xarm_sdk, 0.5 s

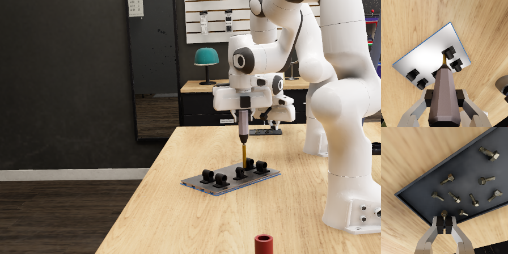R 234 -713 21, 0 0 -100, 86 -50 0, 3. L 352 -79 200, 0 0 -100, -97 -24 0, 33. Camera 285 1829 600, 13 -97 -22, -99 -12 -5
right.set_servo_cartesian([234.5, -712.6, 21.2, 180.0, -0.3, 59.7])
right.set_gripper_position(29)
left.set_servo_cartesian([352.4, -79.5, 199.8, 180.0, 0.1, -76.1])
left.set_gripper_position(347)

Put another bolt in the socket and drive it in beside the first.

right.set_servo_cartesian([268.4, -694.0, 103.5, 180.2, -6.1, 60.8])
right.set_gripper_position(5)
left.set_servo_cartesian([352.1, -78.9, 195.5, 179.9, -0.1, -76.1])
left.set_gripper_position(241)
